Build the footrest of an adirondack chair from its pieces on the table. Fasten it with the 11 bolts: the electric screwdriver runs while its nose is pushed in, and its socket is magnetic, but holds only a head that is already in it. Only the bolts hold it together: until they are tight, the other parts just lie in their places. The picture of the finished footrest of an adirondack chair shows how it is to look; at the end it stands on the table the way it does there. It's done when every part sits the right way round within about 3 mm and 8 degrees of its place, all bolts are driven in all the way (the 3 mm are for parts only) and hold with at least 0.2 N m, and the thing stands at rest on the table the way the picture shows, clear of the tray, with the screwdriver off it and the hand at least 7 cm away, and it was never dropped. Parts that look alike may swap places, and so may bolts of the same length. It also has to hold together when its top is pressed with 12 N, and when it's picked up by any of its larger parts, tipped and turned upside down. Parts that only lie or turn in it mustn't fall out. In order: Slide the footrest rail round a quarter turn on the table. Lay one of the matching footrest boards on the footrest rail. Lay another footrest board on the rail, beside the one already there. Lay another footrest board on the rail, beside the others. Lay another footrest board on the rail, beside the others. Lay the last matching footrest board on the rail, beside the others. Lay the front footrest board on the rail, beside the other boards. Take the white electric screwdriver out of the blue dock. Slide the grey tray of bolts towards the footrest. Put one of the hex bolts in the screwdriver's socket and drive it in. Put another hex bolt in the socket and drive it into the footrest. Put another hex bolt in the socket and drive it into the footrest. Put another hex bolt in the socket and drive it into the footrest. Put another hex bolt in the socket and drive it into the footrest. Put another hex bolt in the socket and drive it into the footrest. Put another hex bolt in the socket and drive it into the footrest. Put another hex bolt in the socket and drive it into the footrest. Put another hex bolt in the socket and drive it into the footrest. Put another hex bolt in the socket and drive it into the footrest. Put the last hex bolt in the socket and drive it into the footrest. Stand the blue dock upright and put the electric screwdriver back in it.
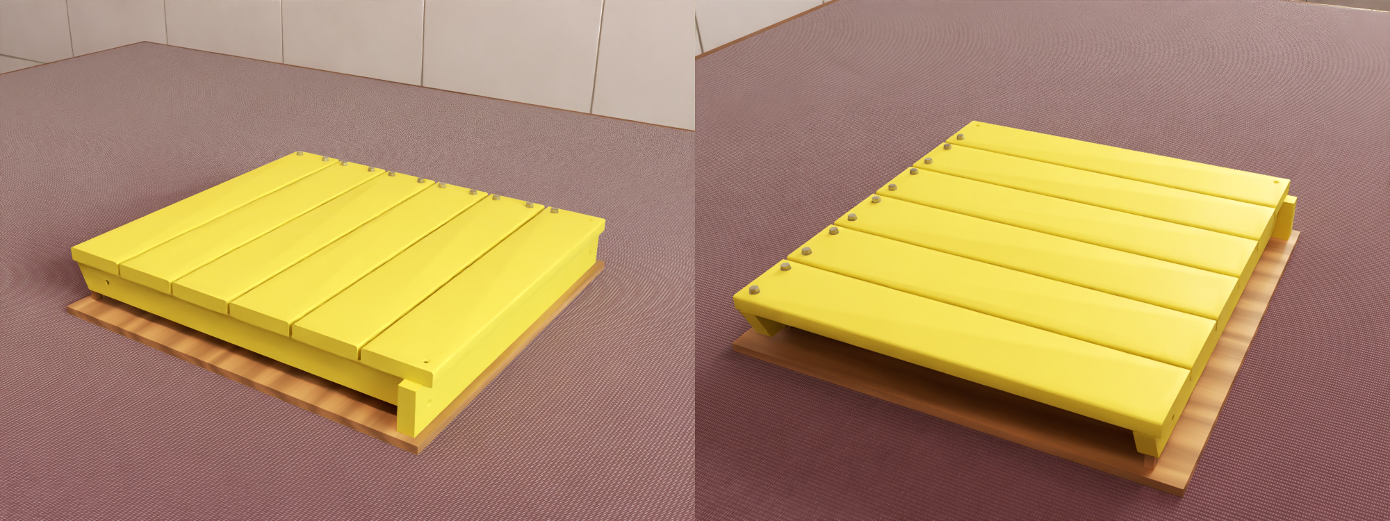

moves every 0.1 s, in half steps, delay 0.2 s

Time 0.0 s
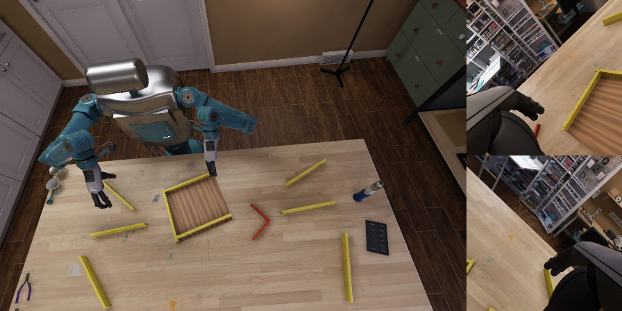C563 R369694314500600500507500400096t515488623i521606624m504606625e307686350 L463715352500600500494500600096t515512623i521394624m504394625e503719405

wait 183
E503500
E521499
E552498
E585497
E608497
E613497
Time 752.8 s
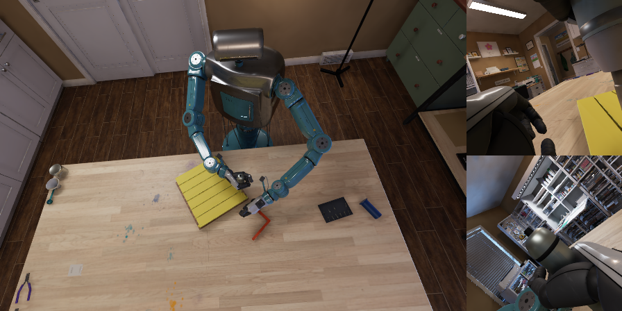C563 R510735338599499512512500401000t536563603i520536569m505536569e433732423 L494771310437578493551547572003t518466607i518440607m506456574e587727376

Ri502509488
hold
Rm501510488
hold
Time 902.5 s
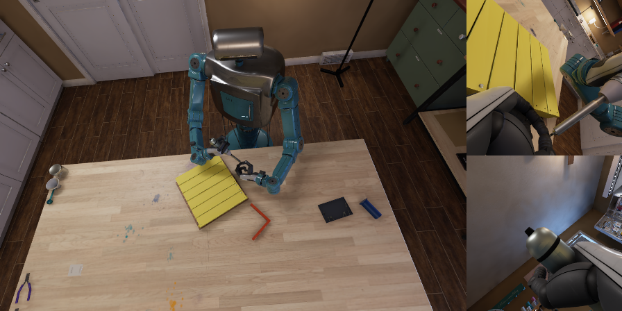C563 R480723389566462564546453425000t535563603i520537569m505536568e427756446 L495763373471511595581449530000t517459606i519447607m506456566e567757393

L504498502476470504500i501503498m500500501
L502498502476468508500
Ri502508489 L502498502476468508500
L502498502478468508500
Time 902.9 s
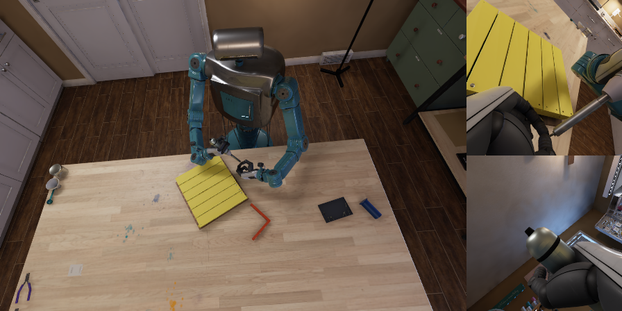C563 R480723389566462564546453425000t535563603i520537569m505536568e427756446 L495763373459528587572452550000t517459606i519447607m507456567e575759400

L502498502478468508500
L500498502476470508500t501498499
L500498504476470508500
L500500504476468506500t501497499
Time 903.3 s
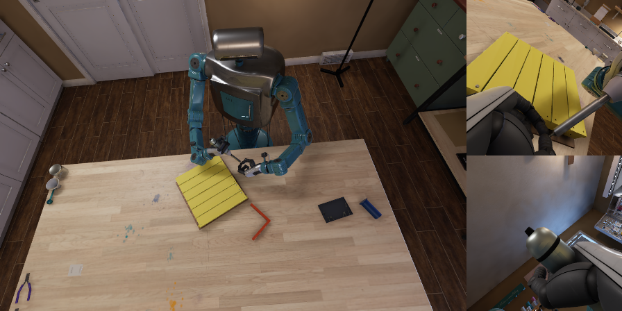C563 R480723389566462564546453425000t535563603i520537569m505536568e427756446 L494763372439539569560466572000t517459606i520447607m507456567e581762412

L500500504476468506500i501504498m500500499
L500498504476468508500t501496498m500500498
L500498504476468508500i500505497
Ri501508488 L500498504476468508500t501495498m500499498
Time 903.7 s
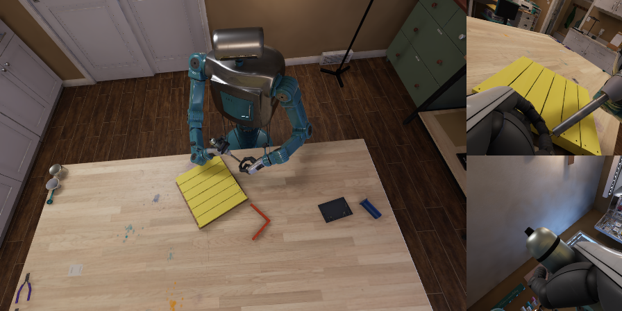C563 R480723389566462564546453425000t535563603i520537569m505536568e427756446 L493763372424547545543483589000t518460606i520447607m507456566e583765427

L500500504476470508500m500499498
L502500504476470506500
L502500504478468506500m500500499e473500584
L500500504478468506500e483494574
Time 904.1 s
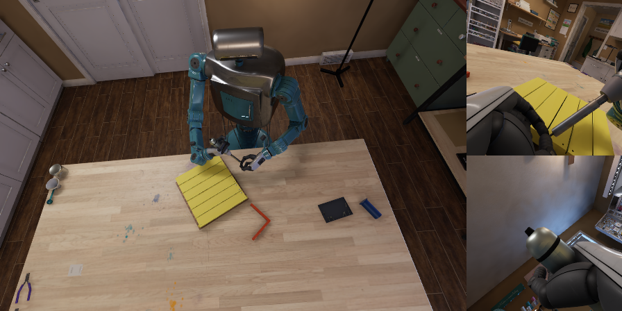C563 R480723389566462564546453425000t535563603i520537569m505536568e427756446 L493763372414548518522502598000t518460606i519447607m507455564e579767445

L500500502484478506500
hold
hold
hold
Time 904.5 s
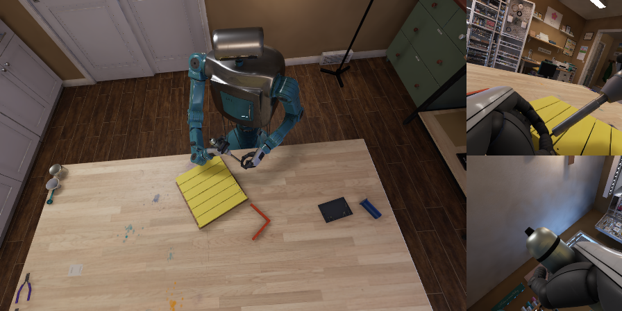C563 R480723389566462565546453425000t535563603i520537569m505536568e427757446 L494763371411545496503515599000t518460606i519447608m507455563e576766455

hold
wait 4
L500500502t501496498i501504498e510498494
L500502502
L502504500t500497498
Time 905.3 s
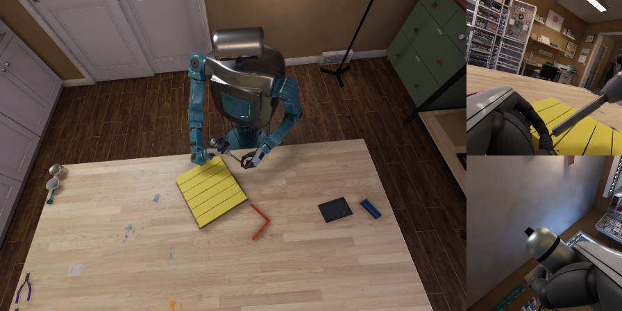C563 R480723389566462565546453425000t535563603i520537569m505536568e427757446 L493763371411545496503515599000t518460606i519447608m507455563e577766455

L504506498i500503498
L508508498
L508508498m500500501
R500498500 Lt500497499
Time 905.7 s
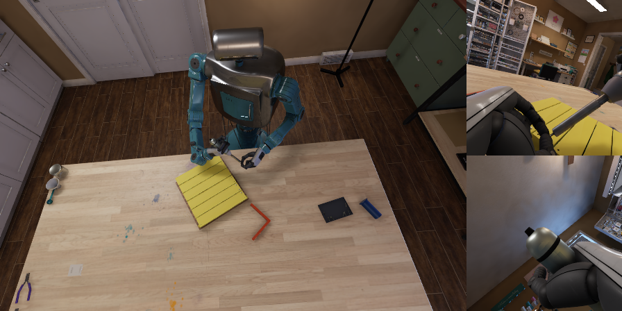C563 R480723389566462564546453425000t535563603i520537569m505536568e427757446 L494763371411545496503515599000t518460606i519447608m507455563e579766454

hold
hold
hold
Lm500500501
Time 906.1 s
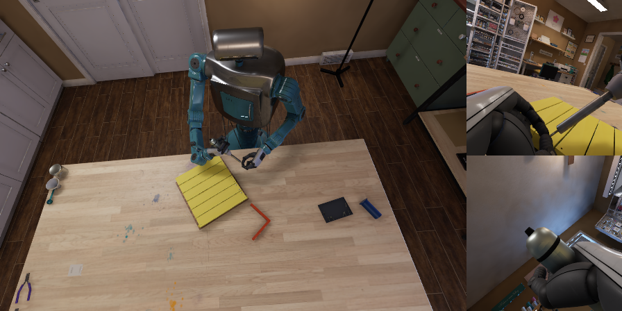C563 R480723389566462564546453425000t535563603i520537569m505536568e427757446 L495764371411545496503515599000t518460606i519447608m507455564e579765454

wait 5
Rm500509488
hold
hold
hold
Rm500510489
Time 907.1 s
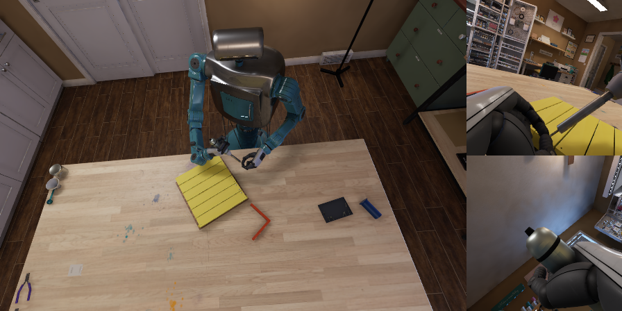C563 R480723389566462564546453425000t535563603i520537569m505536568e427757446 L495764371411545496503515599000t518460606i519447608m507455565e579765454

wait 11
Ri501508489
hold
hold
hold
hold
Li500502498
hold
hold
Rm500510490
hold
hold
Li501503499
hold
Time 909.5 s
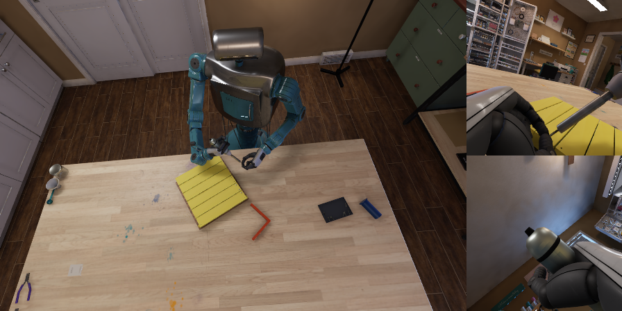C563 R480723389566462564546453425000t535563603i520537569m505536568e427757446 L495764371411545496503515599000t518459606i519447608m507455565e579765454

hold
hold
Lt501497498
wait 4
Rm501510489
hold
hold
Rm500510489
L500502500t500498499i500502499
Lt500499500i500501500
Lt500501500i500499500
L500500500t500502500i500498500
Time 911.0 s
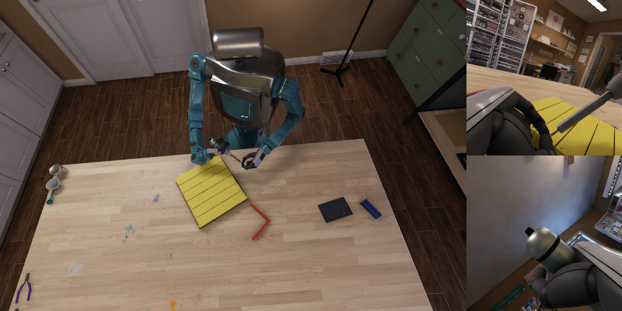C563 R480723389566462564546453425000t535563603i520537569m506536568e427757446 L495764371411545496503515599000t518460607i519447608m507455565e579765454

Ri501508488 Lt500503500i500497500
Lt500503500i500496500
Lt500505500i499495500m500501504
Li499496500m500500506
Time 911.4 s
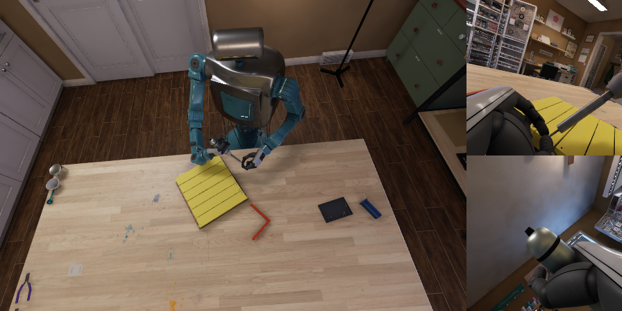C563 R480723389566462564546453425000t535563603i520537569m506536568e427757446 L495764371411545496503515599000t518462607i519444608m507455565e579765454

Lm500500506
Lm500501505
Rm499510488
R498494502 L502502500m500500502
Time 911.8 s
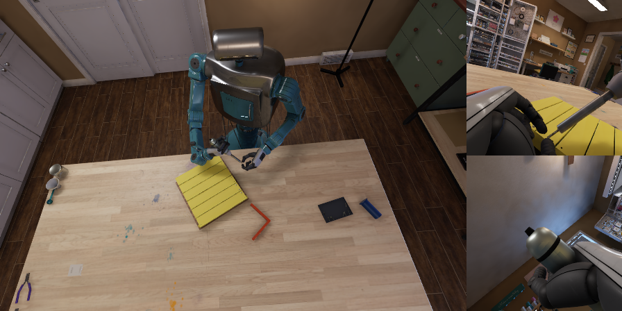C563 R480723389566462564546453425000t535563603i520537569m506536568e427757446 L495764371411545496503515599003t518466606i519440608m507456572e579765454

R496490502 L504504500
R490484504 L506508500
R486478502e482494504 L508510498
R488476498502504504500 L510512498
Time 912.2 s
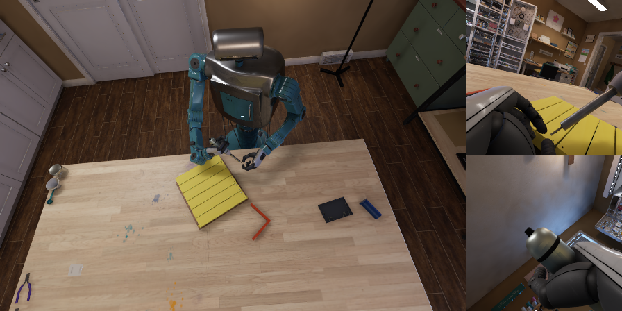C563 R479722390566462565546453425000t535563603i520537569m505536568e426757447 L495765371411545496503515599003t518466607i519440608m507456574e580765454

R494478490504508508500m501510489 L510514498
R504484478506512512500 L508512492498500498500
R512490466508516518500 L508506484496500496500
R522498456512518522500 L510502468494500494500
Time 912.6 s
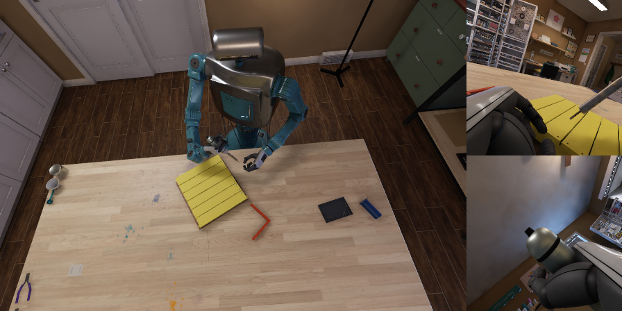C563 R478717387571463560545458421000t535563603i520537569m506536568e422756447 L497768370411546496503515599003t518466607i519440608m507456574e583764454

R531504450514522524500 L514500452492500490500
R537506446514524526500 L519502434490498486500
R539506446514524526500 L521502426488498482500
R537506446516524526500e478474484 L521502428488500484500
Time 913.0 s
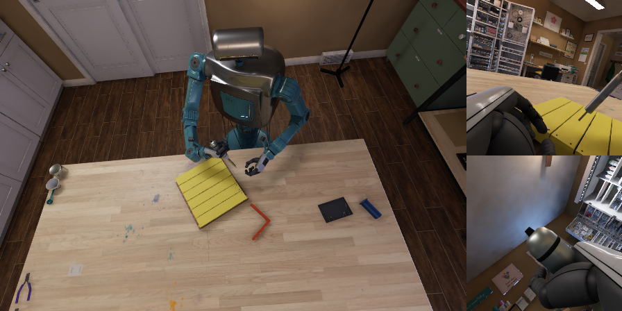C563 R485718375586473543537475411000t535563603i520537569m506536568e420753445 L501769358415552492504521598003t518466607i519440608m507456574e584765445

R535506446516524528500 L519500438490500486500
R535506446514524528500m500510489 L512500456492498490500
R537508448514524526500i502508489 L506500472494498494500
R536512452514522524500 L504500486
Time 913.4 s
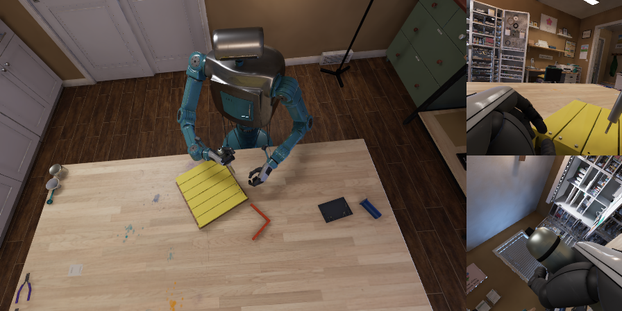C563 R493721363595486526525491404000t535563603i520537569m506536568e416747440 L504769347420559488506527596003t518466607i519440608m507456574e586764433

R530518460512520522500 L502500496
R522524470508516518500
R514530478506510512500
R508532486504506508500
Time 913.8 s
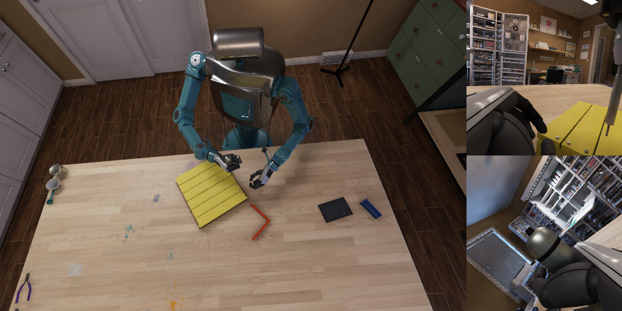C563 R499724355599496515515501401000t535563603i520537569m506536568e414740436 L505769345421560488506528596003t518466607i519440608m507456574e586764432

R504530492
R502522498
R500514498
hold
